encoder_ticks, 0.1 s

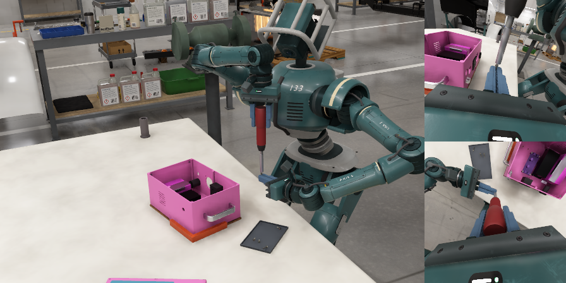R joints 119 -6 -83 79 -63 98 58, 348 118 317, 2 1 -100, 50 -87 0, 34. L joints 68 71 -96 112 -6 51 -115, 351 128 134, -8 -99 -9, -100 8 0, 2. Torso joints 304. Base. Camera 1348 1114 833, -58 -72 -38, -76 64 -5
3402,1983,1104,2943,1326,3164,2711,34,2819,2855,952,3320,1982,2632,741,2,304,0,0,2048

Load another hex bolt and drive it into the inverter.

3397,1984,1101,2951,1323,3157,2716,0,2819,2855,952,3321,1982,2632,741,0,304,0,0,2048
